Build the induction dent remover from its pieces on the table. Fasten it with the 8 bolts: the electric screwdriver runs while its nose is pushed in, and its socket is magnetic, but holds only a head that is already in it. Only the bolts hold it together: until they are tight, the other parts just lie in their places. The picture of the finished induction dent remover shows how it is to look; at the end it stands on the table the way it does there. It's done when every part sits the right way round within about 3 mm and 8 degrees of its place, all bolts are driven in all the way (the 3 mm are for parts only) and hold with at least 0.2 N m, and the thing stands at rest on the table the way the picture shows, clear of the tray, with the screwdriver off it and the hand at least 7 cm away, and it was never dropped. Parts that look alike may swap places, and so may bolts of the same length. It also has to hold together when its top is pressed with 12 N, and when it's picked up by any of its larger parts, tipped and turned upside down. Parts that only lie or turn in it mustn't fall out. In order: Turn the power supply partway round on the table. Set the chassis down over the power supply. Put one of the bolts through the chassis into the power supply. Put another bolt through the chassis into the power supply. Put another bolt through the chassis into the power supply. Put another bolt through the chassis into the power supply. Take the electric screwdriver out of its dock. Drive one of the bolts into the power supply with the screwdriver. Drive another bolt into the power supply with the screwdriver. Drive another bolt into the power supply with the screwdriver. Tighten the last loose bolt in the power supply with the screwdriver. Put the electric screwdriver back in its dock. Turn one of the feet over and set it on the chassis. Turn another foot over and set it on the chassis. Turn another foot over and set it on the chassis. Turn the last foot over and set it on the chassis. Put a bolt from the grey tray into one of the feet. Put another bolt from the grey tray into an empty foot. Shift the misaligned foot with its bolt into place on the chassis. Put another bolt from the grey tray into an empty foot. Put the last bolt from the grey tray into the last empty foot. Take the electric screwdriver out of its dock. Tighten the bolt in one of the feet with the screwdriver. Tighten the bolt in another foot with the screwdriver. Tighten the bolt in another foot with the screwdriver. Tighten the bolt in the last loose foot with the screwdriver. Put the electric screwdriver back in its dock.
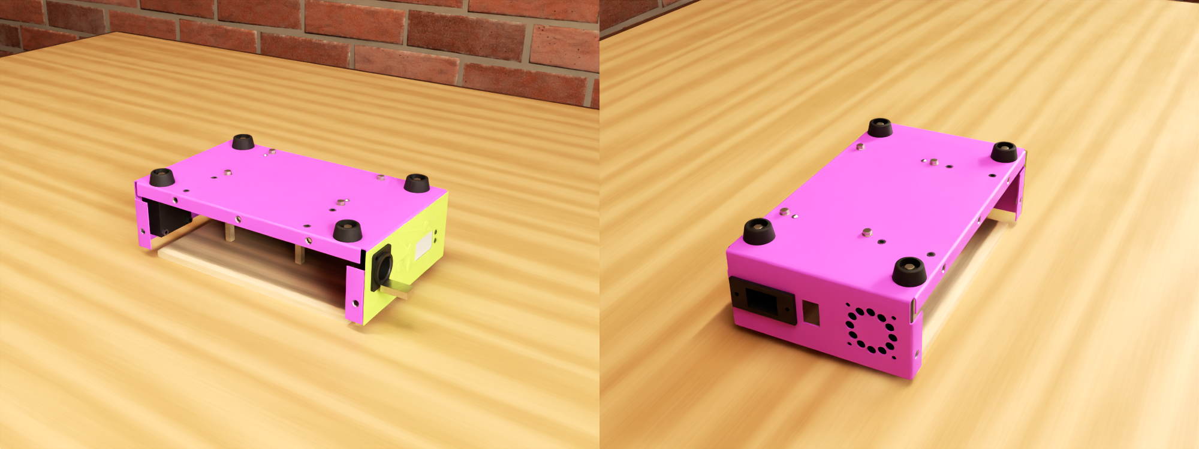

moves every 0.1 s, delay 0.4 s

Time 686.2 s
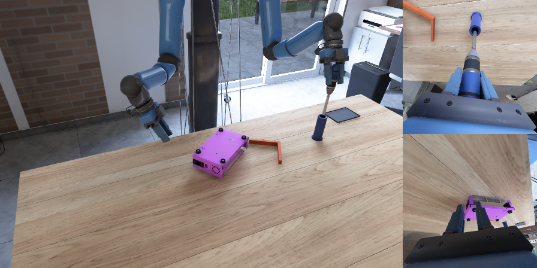C534 R475662485549587492514501599028e470621565 L634627526507587450599500514038e589620607

L500534500
L500525501
L499517502
L498510503
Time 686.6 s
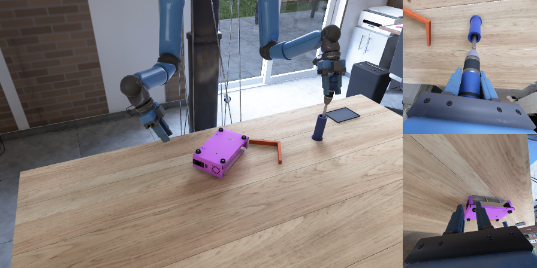C534 R475662485549587492514501599028e470621565 L634639526507587450599500514038e586621611

L499506502
L500504501
L500502500
hold
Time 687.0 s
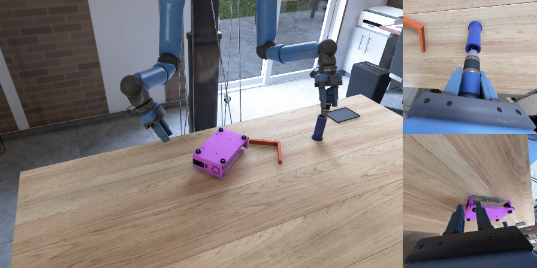C534 R475662485549587492514501599028e470621565 L634652526507587450599500515038e583622615

hold
hold
hold
hold
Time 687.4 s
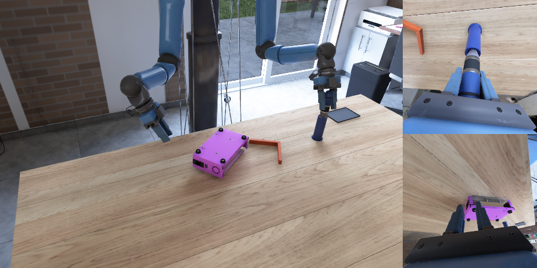C534 R475662485549587492514501599028e470621565 L634654526507587450599500515038e582622615

hold
L500500500
hold
L500500500
L500501500500500500520
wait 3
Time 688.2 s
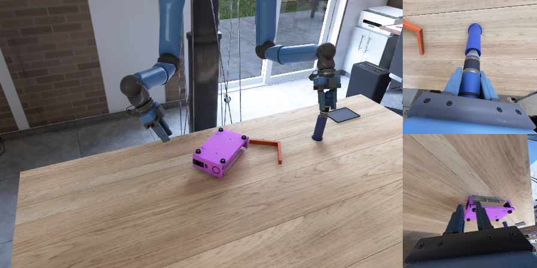C534 R475662485549587492514501599028e470621565 L634654526507587451599500515038e582622615

hold
hold
L500498502
L499493504
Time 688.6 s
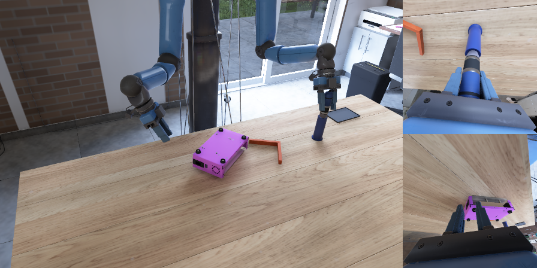C534 R475662485549587492514501599028e470621565 L634655526507587451599500515053e582622615

L498487507
L498478512
L498471515
L498470516
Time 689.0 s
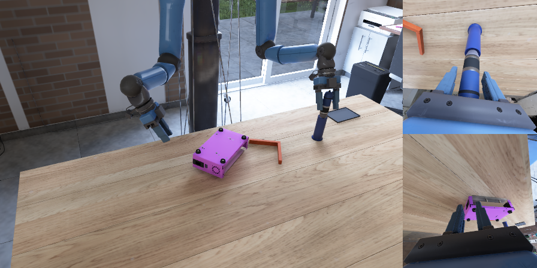C534 R475662485549587492514501599028e470621565 L634653527507587451599500515058e582622616

L498473515
L498481511
L499489507
L500495503
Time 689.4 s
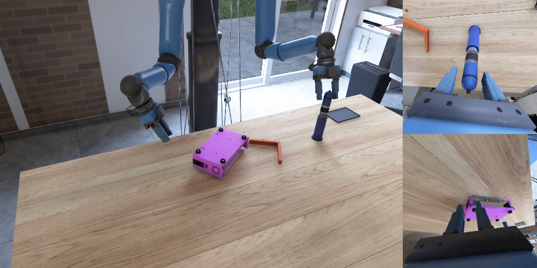C534 R475662485549587492514501599028e470621565 L633642533507586450599500515058e581622617

hold
hold
hold
hold
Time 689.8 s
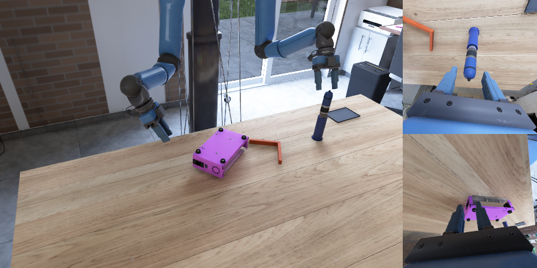C534 R475662485549587492514501599028e470621565 L632636536507587450599500515058e581622617

hold
hold
hold
hold
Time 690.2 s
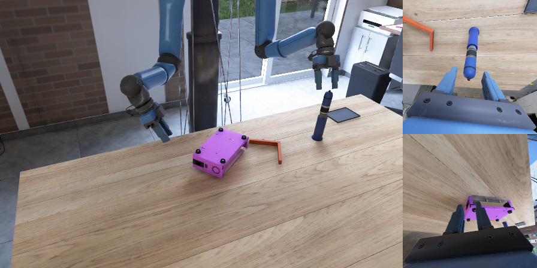C534 R475662485549587492514501599028e470621565 L632636536507587451599501515058e581622617

hold
hold
hold
hold
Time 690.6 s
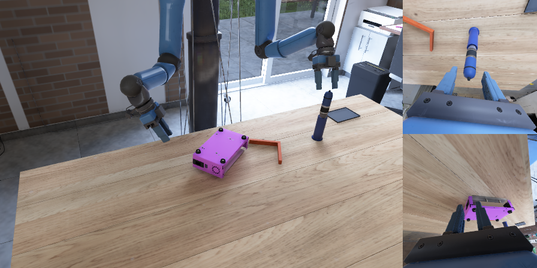C534 R475662485549587492514501599028e470621565 L632636536507587451599501515058e581622617

done
